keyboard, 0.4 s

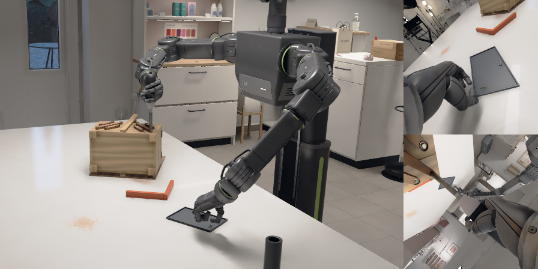R -176 336 1690, -41 21 -89, 91 17 -37, 0, tips 13 39 102, 18 47 104, 4 28 97, -11 39 103, -24 40 91. L 41 597 1307, 6 97 21, 96 0 -28, 4, tips 14 -28 90, 15 -51 92, 5 -37 62, -8 -34 55, -18 -33 50. Base. Camera 622, 1 26 97, 100 -4 0

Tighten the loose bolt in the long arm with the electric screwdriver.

R> d1 r1 w1 thumb 0 -1 1 index 0 1 0 middle 0 1 1
